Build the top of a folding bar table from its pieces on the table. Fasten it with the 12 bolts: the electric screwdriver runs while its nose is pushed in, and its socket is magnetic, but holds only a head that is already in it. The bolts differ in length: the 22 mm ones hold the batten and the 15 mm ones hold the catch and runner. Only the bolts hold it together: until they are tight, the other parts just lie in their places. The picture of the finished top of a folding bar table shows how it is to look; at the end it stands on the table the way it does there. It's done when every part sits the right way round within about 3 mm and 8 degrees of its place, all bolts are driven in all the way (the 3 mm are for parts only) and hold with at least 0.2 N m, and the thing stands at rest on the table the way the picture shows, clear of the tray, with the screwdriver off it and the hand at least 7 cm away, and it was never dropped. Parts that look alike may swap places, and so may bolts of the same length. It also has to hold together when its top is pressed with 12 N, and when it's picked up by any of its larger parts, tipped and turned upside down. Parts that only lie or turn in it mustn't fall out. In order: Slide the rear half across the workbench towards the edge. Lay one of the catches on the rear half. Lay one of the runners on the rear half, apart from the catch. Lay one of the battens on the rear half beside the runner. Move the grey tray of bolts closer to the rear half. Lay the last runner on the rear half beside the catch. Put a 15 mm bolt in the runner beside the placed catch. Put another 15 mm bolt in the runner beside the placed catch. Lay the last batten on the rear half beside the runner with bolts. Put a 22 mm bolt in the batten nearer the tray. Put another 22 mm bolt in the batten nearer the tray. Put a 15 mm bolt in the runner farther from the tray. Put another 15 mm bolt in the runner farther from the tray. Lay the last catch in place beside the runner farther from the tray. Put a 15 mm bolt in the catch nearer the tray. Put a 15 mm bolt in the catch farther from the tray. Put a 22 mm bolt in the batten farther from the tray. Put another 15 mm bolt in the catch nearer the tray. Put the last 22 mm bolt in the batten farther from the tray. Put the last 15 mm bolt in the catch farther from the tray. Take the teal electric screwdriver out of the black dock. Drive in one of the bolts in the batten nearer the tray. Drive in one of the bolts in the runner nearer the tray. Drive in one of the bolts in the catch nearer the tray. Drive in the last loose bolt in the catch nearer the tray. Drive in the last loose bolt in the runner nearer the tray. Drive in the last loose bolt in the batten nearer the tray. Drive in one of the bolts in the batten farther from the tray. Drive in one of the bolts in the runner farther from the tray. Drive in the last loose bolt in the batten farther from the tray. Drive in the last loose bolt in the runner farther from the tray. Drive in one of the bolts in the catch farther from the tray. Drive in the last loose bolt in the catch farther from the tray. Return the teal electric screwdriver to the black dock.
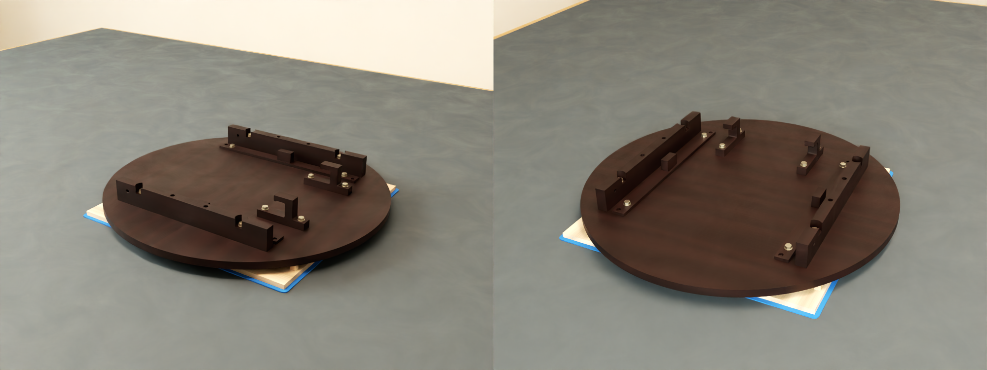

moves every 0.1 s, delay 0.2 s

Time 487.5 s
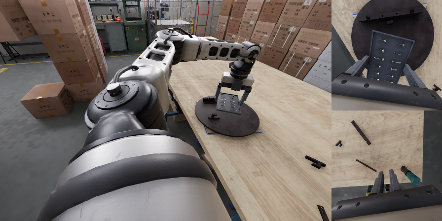C540 R618544213517598506534500406016e573495146 L575589370499600499594500466096e505526356 E575540

L503497497
L500498499
R500500499
R500500498500501500500 L501496500
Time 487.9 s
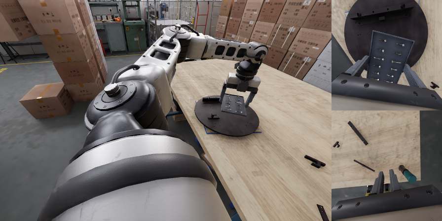C540 R617544210517598506533500406016e572495144 L577590368499600499594500465096e507525355 E575540

hold
hold
hold
hold
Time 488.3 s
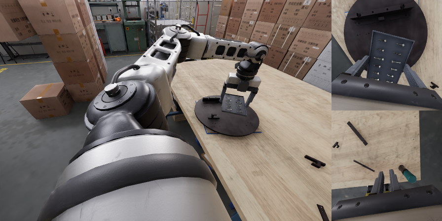C540 R617544210517598506532500405016e572495144 L578589368499600499594500465096e507525355 E575540

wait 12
L500496498
L500495496
L501495493
L501495489
L502495483
L503495479500499500500
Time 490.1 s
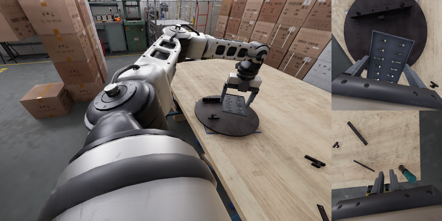C540 R617544210517598506532500405016e572495144 L578589366499600499594500465096e507525355 E575540

L505497474
L506498470
L506500466500499500500
L506501463
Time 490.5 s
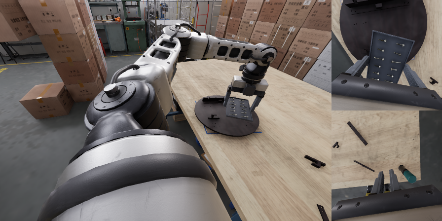C540 R617544210517598506532500405016e572495144 L580589356499600499594500466096e508524355 E575540

L506503461
L507505461500499500500
L507505462e515496494
L507504462500499499500
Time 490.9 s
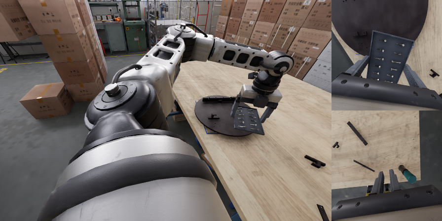C540 R617544210517598506532500405016e572495144 L582591340500600500595500468096e513524353 E575540

L507504463
L507506463500499500500
L508508464
L508509466500499500500
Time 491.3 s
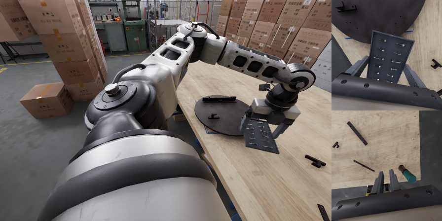C540 R617544210517598506532500405016e572495144 L585594324500600500595500469096e521523350 E575540

L507510468
L506511469e521502487
L506512471500499500500
L505513475
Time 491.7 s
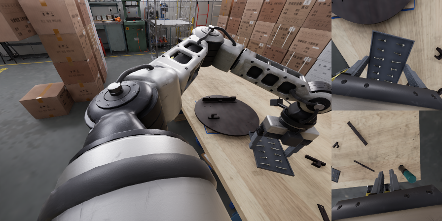C540 R617544210517598506532500405016e572495144 L588600309500600500596500471096e530525345 E575540

L504514481
L503512486
L501510490
L500508493500499499500
